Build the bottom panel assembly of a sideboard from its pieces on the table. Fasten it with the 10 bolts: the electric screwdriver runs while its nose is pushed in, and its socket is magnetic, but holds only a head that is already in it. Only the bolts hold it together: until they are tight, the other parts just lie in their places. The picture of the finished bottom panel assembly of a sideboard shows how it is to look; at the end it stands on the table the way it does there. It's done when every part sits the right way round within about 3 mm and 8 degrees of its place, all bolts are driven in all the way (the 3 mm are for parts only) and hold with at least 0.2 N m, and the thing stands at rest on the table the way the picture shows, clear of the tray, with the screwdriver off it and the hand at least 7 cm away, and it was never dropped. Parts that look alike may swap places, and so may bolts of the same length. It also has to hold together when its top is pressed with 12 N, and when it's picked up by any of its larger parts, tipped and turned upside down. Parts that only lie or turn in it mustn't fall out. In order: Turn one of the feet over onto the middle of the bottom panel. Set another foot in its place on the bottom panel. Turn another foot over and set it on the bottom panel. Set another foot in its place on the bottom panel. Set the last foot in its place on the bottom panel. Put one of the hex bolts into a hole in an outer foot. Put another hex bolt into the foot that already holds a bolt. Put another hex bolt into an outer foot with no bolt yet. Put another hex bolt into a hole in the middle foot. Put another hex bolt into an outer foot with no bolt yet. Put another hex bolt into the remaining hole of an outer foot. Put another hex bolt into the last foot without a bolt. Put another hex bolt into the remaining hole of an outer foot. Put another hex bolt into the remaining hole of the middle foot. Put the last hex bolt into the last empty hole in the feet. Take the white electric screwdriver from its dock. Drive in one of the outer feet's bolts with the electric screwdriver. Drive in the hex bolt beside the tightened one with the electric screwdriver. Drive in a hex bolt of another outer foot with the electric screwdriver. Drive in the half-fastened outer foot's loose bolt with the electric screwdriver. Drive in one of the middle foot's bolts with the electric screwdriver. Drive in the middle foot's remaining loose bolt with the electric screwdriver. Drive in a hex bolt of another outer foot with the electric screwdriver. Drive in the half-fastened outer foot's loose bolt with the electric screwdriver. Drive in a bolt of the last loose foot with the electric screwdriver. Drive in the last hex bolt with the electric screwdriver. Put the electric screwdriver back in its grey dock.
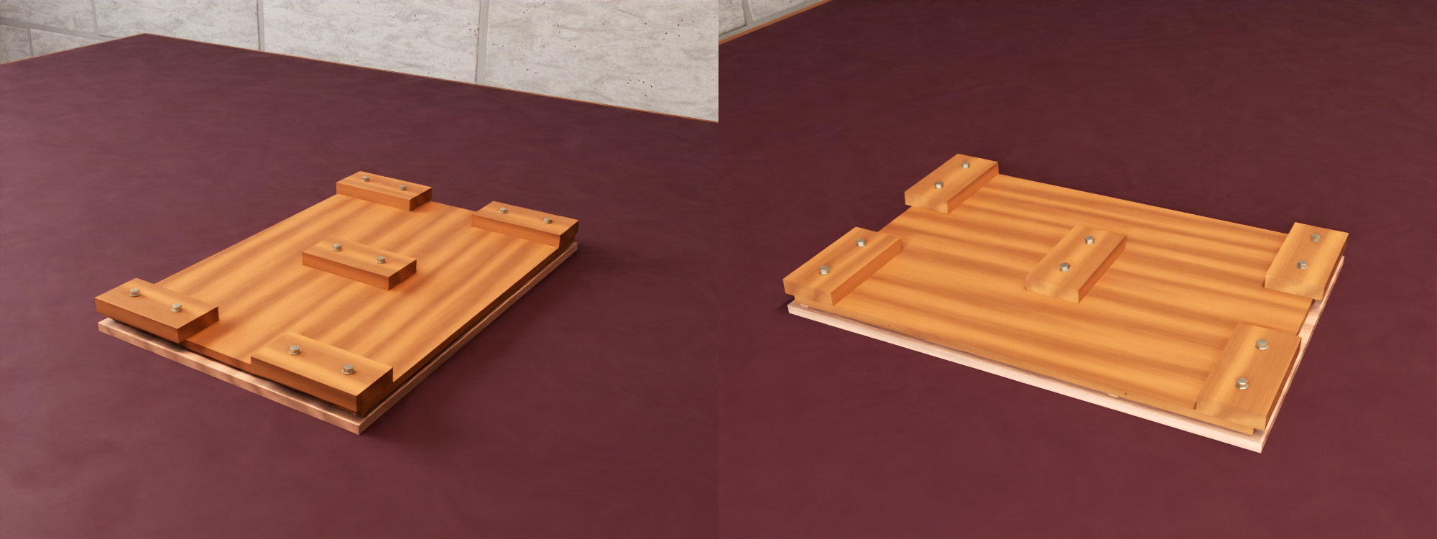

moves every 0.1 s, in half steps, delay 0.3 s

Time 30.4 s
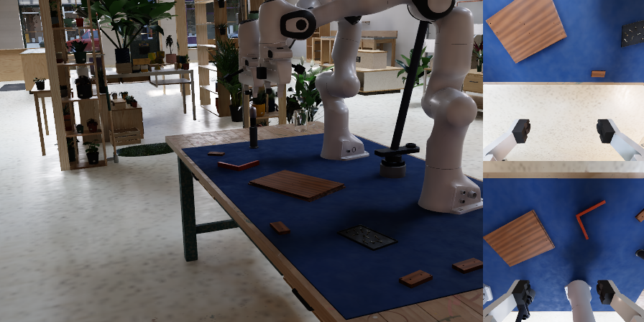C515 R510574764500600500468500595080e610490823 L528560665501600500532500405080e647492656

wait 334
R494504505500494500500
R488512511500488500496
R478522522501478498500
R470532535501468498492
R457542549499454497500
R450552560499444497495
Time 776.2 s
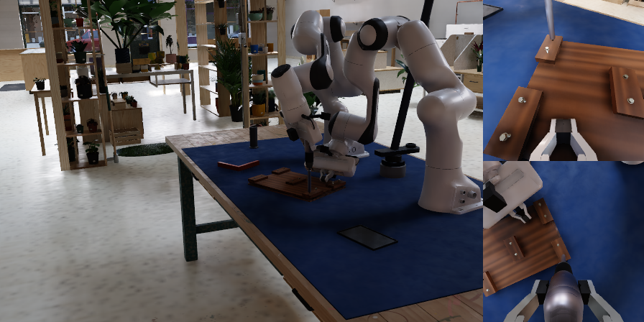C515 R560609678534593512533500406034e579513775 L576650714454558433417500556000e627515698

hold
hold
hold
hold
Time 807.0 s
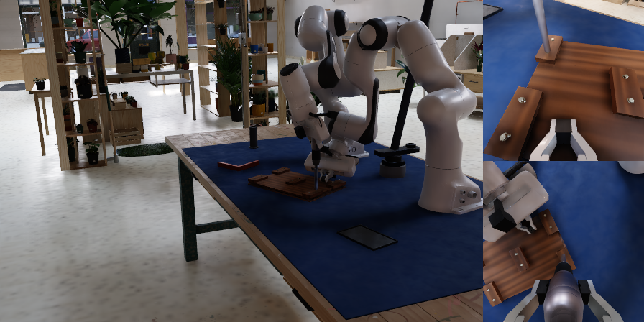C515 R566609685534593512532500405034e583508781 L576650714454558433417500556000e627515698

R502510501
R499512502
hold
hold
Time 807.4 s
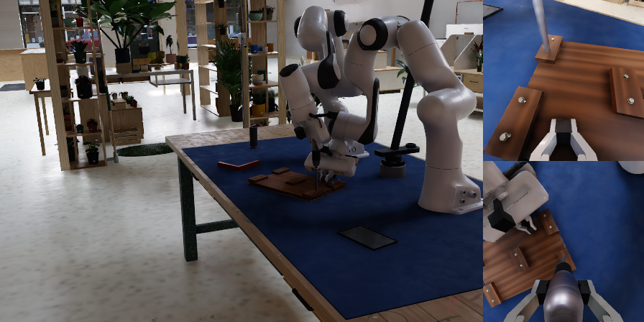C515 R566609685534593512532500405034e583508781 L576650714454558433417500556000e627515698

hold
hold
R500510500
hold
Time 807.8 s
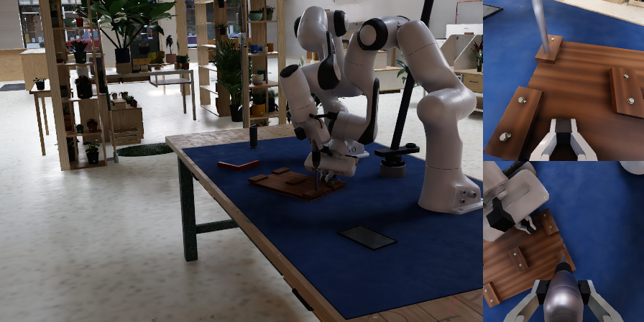C515 R566610685534593512533500406034e583508780 L576650714454558433417500556000e627515698

hold
R499508502
hold
hold
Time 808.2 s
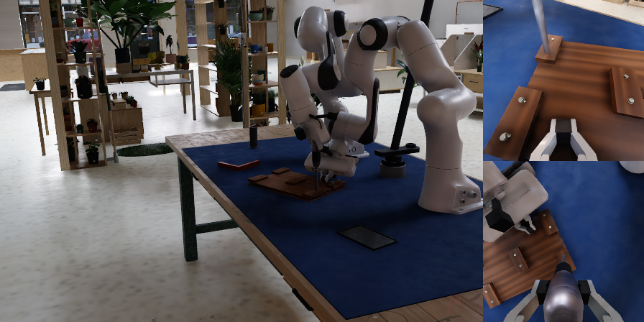C515 R566610685534593512532500405034e583508780 L576650714454558433417500556000e627515698

hold
hold
hold
hold
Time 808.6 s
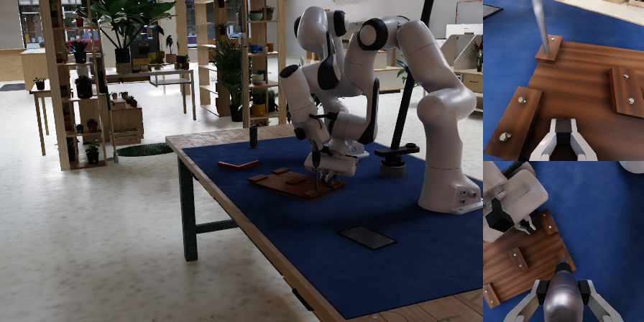C515 R566610685534593512532500405034e583508780 L576650714454558433417500556000e627515698

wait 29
R499506502
R499504502
R500500500
R500496500
R500488500
R499480502
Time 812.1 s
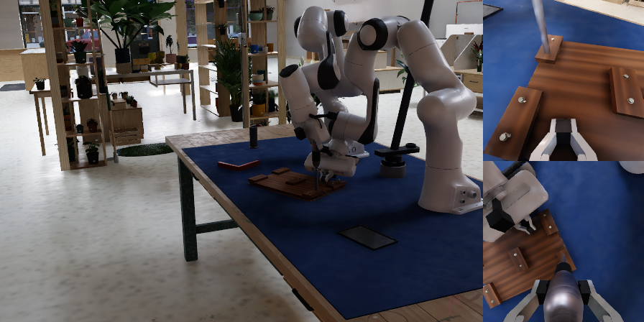C515 R566610685534593512532500405034e583508781 L576650714454558433417500556000e627515698

R498468506500502500500
R494464513500506500500
R487464527500514500500
R476462543500524500500
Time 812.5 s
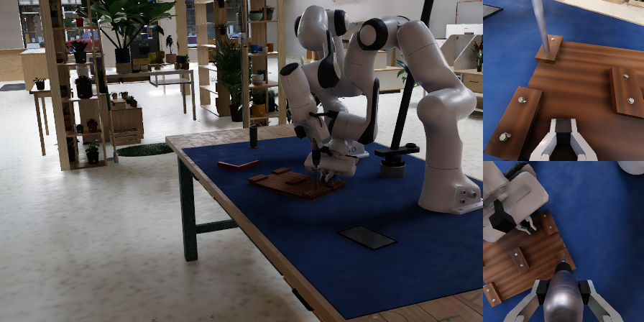C515 R567608685534593511532500405034e583507782 L576650714454558433417500556000e627515698

R466462561500534500500
R459464575500542500500
R452466585500548500500
R450470591502550501500
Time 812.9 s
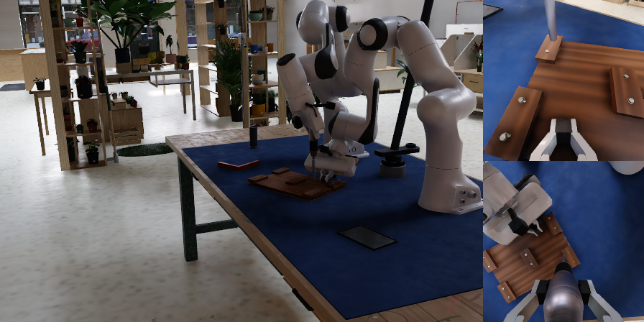C515 R564600690534594508522500403034e586502788 L576650714454558433417500556000e627515698

R451470596502548501500
R453470596500546500500
R455472597500546500500
R458474598502546501500
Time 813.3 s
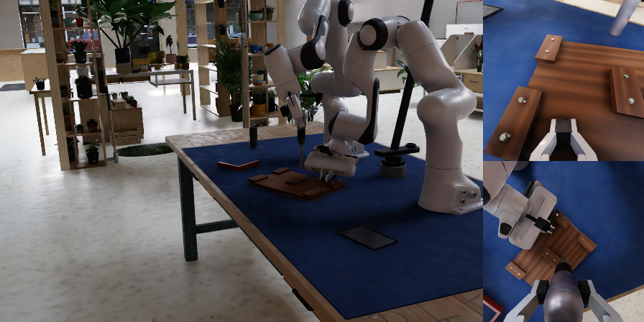C515 R554593708535594495488499401034e593495803 L576650714454558433417500556000e627515698

R462474599502544501500
R464474600502544501500
R466474600501542498500
R470474600501542498500e551504556
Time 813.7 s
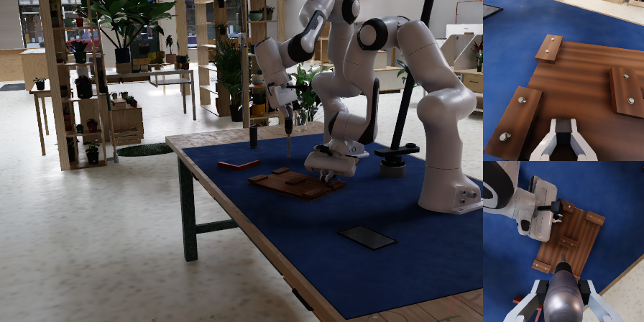C515 R545588728531594483455499411034e603491817 L576650714454558433417500556000e627515698

R475476599500540500500
R479476592502536501500
R483480579503530499500
R488484559503524499500
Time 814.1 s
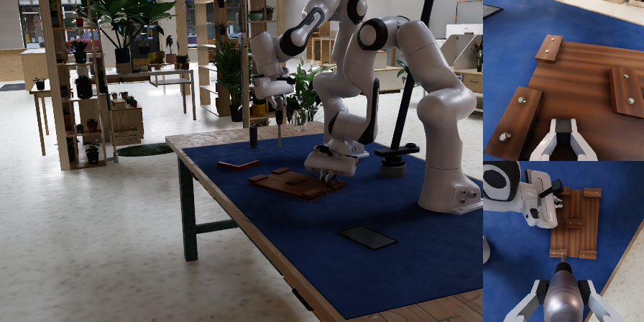C515 R538583749525593474429499430034e614491829 L576650714454558433417500556000e627515698

R494490540502516501500
R495492523502508501500
hold
R499498502500500500500
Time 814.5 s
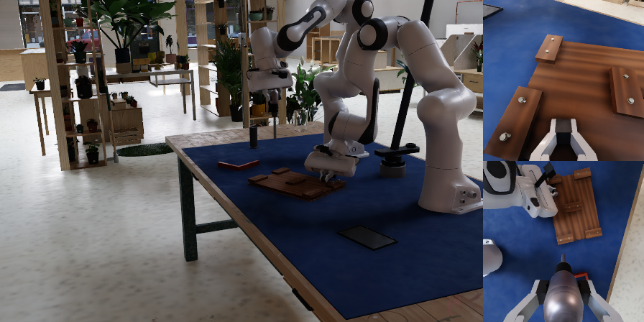C515 R534579766519593469414500448034e625493836 L576650714454558433417500556000e627515698

hold
hold
hold
hold
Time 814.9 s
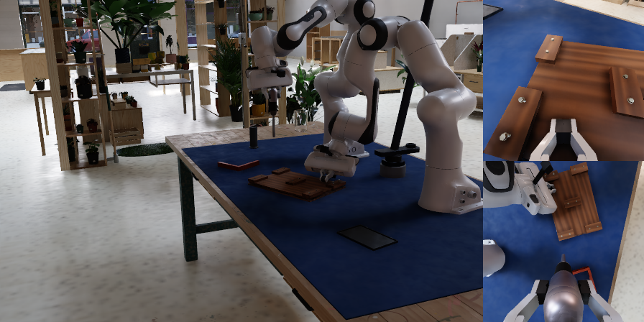C515 R534578769517593469412500452034e627494837 L576650714454558433417500556000e627515698

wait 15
L503502499
L501494496500498500500
L497484495502492501500
L494474494503482503500
L490468493505472504500
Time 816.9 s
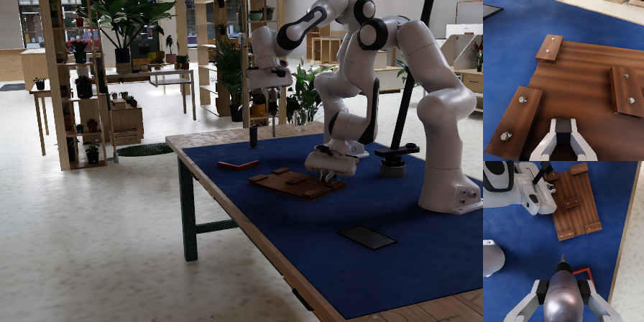C515 R534578769517593469413500452034e627494837 L576650714454558433417500556000e627515698

L487470488506462506500
L482474484508450509500
L481480481508442509500
L479486481506438506500
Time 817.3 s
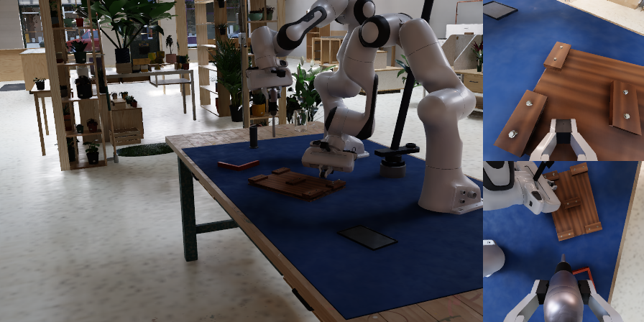C515 R534578769517593469413500452034e627494837 L575644712463559428410496543000e627513695

L481490481506438506500
L481494481506436506500
L481496481506436506500
L481498481505438506500
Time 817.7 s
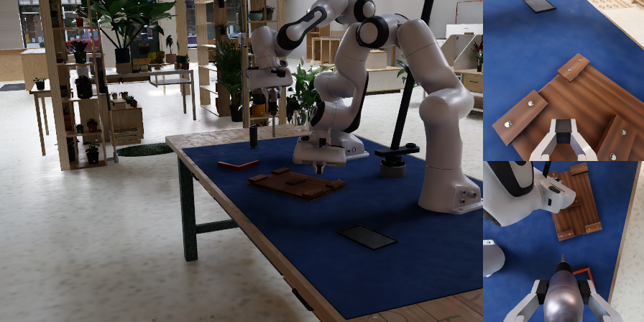C515 R534578769517593469413500452034e627494837 L571640708492562422401490502000e624513693

L481498481505438506500
L481500481505438504500
L479500481506436502500
L481502481506436502500
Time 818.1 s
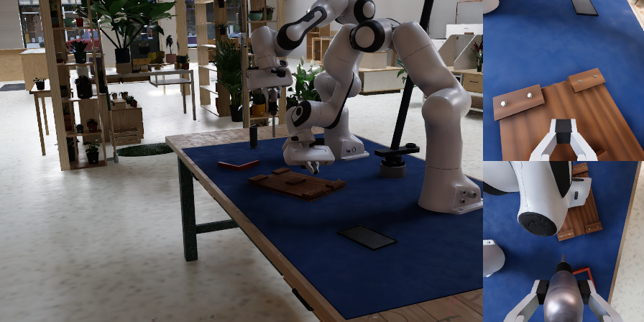C515 R534578769517593469413500452034e627494837 L567639705524565428411486457000e618516690

L481500481506436500500
L481500481507438498500
L479500481505436497500e475512473
L478502483507436498500
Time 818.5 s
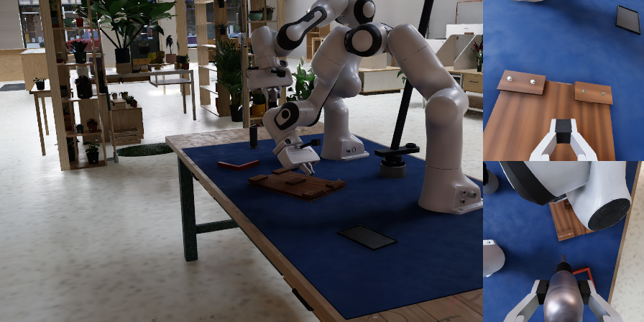C515 R534578769517593469413500452034e627494837 L563639701552569449441486421000e612520686

L480506483508438496500
L479508481510438495500
L480512483511438493500
L480516483511442493500
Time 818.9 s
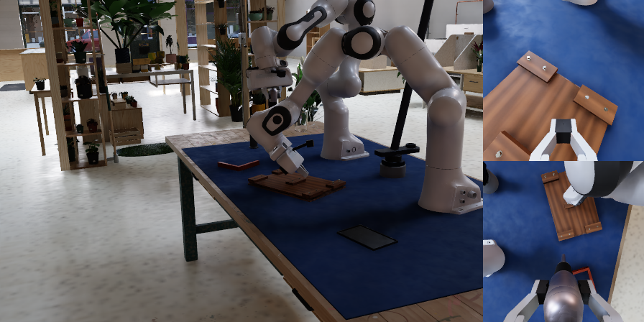C515 R534578769517593469413500452034e627494837 L559640697569570481483491402000e606522680

L485522487508452494500
L489524488508464496500
L492524491507474498500
L495522494505486497500
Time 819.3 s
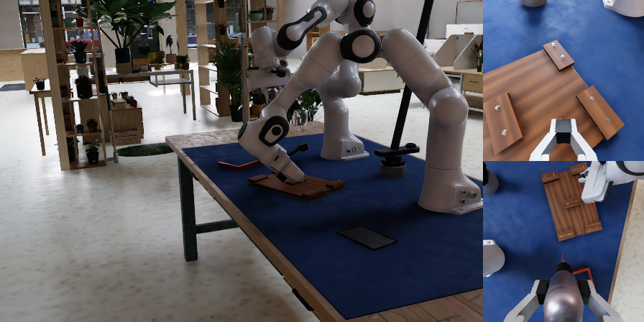C515 R534578769517593469412500452034e627494837 L554642694573566517525497403000e602524671

L499518497503494499500
L500514500500498500500
L501510498
L502508501
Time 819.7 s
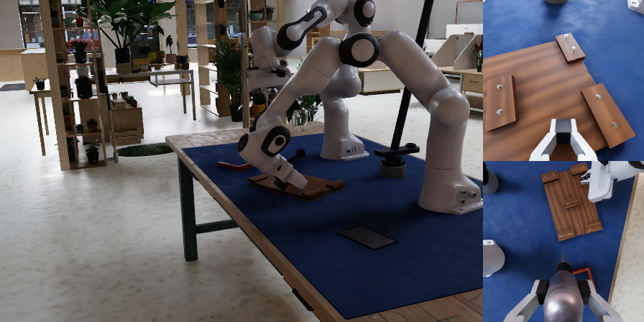C515 R534578769517593469413500452034e627494837 L553647693571564531540500408000e599527667

L500506500
L500506500
L500506500
L500504500
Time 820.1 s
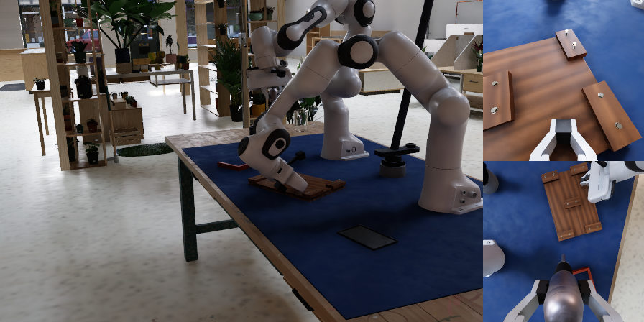C515 R534578769517593469413500452034e627494837 L553649693570564531541500409000e598528667

L500506500
hold
L503508499
hold
R501496498
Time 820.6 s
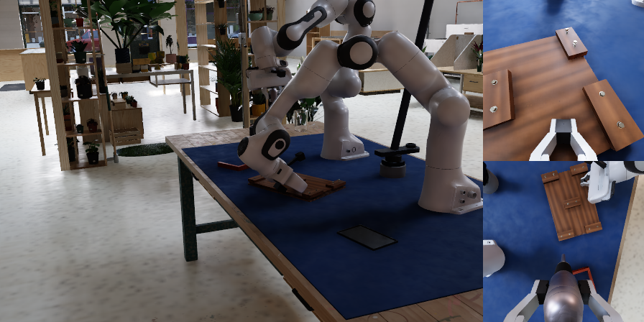C515 R534578769517593469413500452034e627494837 L553650693570564532541500409000e597529667

R501490492503504499500
R504480482507510498500
R510470470513516498500
R516460455517522499500
R524454438521528500500
R529458427522534503500
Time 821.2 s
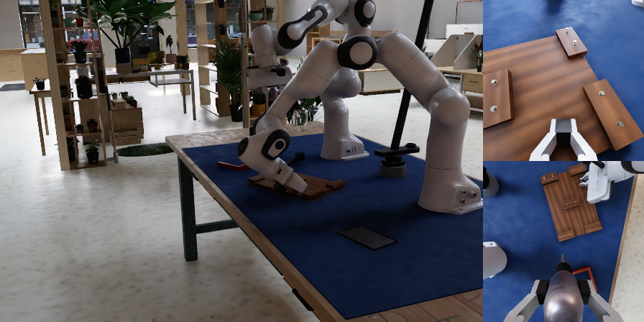C515 R534576767517594470411502455034e627494837 L553650693570564532541500409000e597529667

R536470421522540505500 L504508501
R541484418519544506500
R546500416516546509500
R552512416513544512500
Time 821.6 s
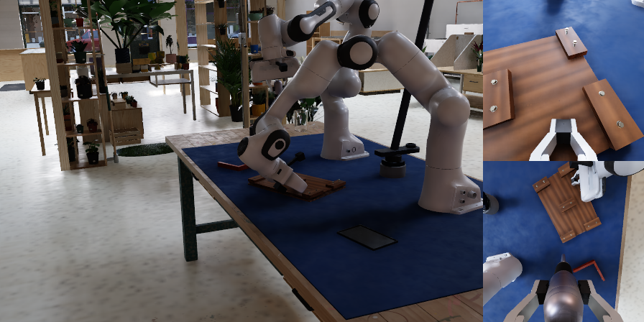C515 R539568755512598482403507475034e629494833 L553650693570564532541500409000e597529667

R556520415510544516500
R560524418503546518500
R560526423496546518500e519506473
R562528425490544518500
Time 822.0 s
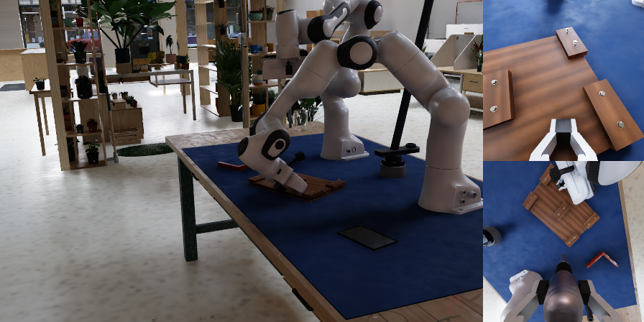C515 R549567737501600492400501509034e629493827 L553650693570564532541500409000e597529667

R562536430486542517500
R563546434483538514500
R559556441480534510500
R554564448479530508500
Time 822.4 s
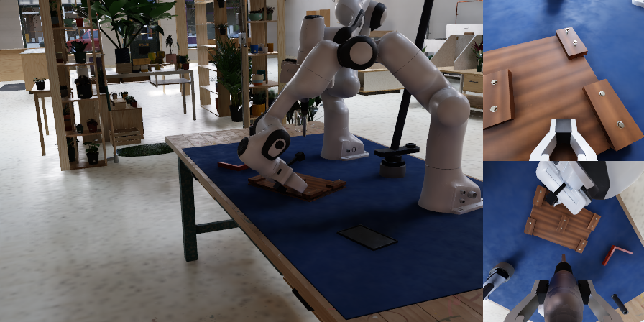C515 R561573721486599494410490542034e632494821 L553650693570564532541500409000e597529667

R547572456479526506500
R541574465480522502500e494504460
R529566474483516501500
R521550481485512500500
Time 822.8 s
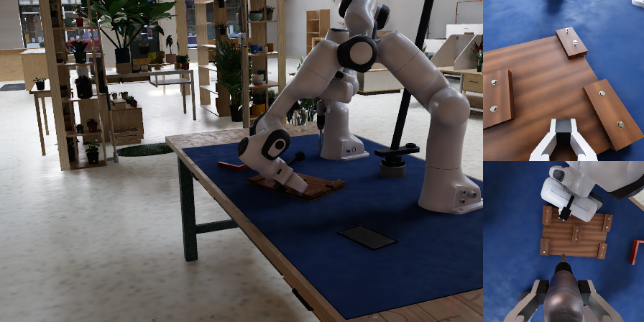C515 R574584708476596487426490566034e634495815 L553650693570564532541500409000e597529667

R514534490490508499500
R508520494
R503508499
hold
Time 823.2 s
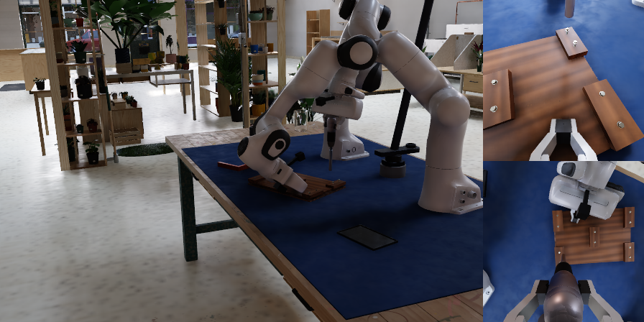C515 R581598701472594480436497576034e632496808 L553650693570564532541500409000e597529667

hold
R498500499500502500500
hold
hold
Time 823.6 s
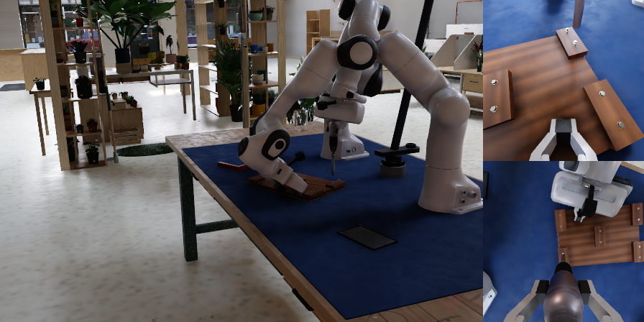C515 R583601701472593478437500577034e632496806 L553650693570564532541500409000e597529667

hold
hold
hold
hold
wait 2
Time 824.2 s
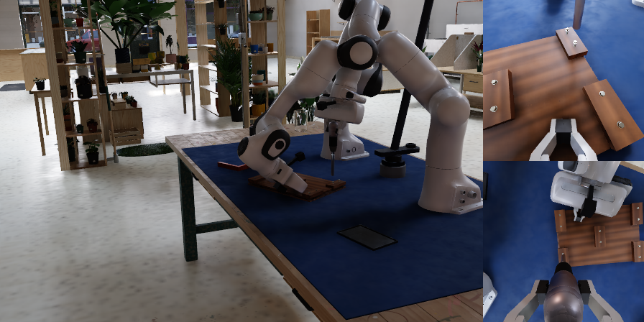C515 R582601701472593478437500578034e632496806 L553650693570564532541500409000e597529667

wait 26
R500502500
R500508500
R500516500
R501520498
R503520499
R502518501
R499514502
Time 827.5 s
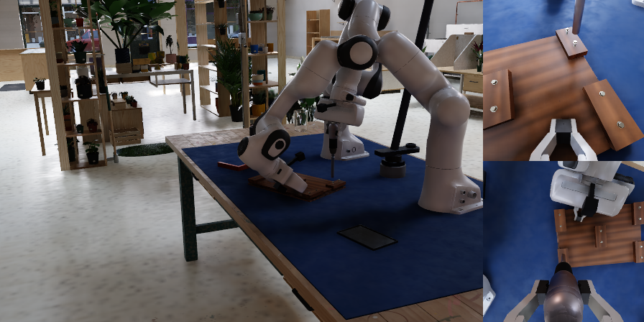C515 R582603700472593478437499578034e631497804 L553650693570564532541500409000e597529667

R498508499
R498504499
R497506501
R497506501
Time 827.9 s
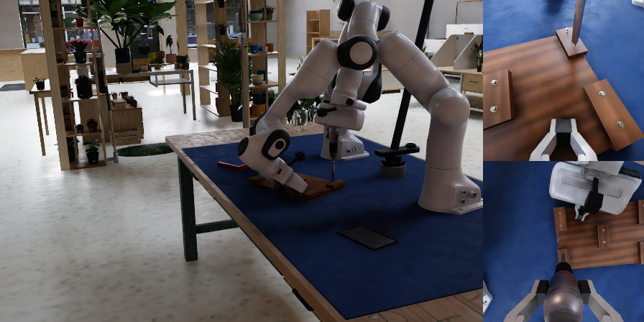C515 R583607700472593478437500578034e630497802 L553650693570564532541500409000e597529667

R497506501
R499506502
R499508502
hold
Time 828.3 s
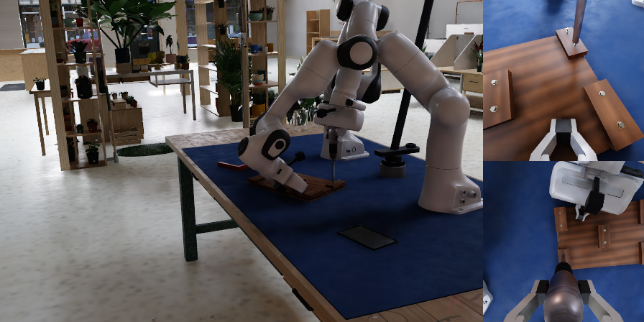C515 R582607700473594478437500578034e629497801 L553650693570564532541500409000e597529667

R499508504
R499508502
hold
R499508504
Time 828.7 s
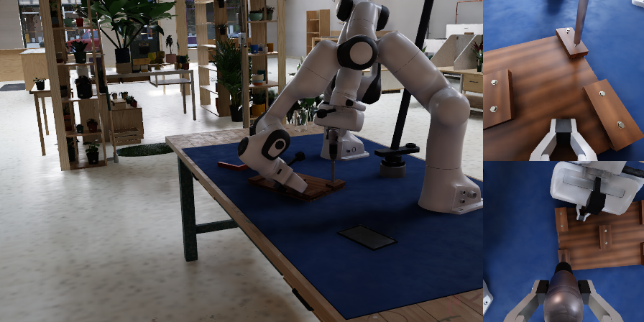C515 R582608700473593477437501578034e629497801 L553650693570564532541500409000e597529667

R499508504
R499510504
hold
R499510504501500503500
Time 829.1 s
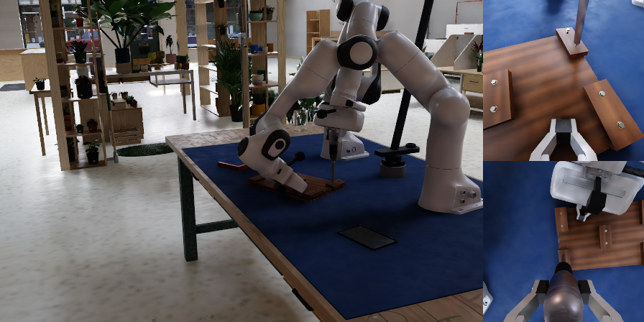C515 R583608700473593477437501578034e629497800 L553650693570564532541500409000e597529667

hold
hold
hold
hold
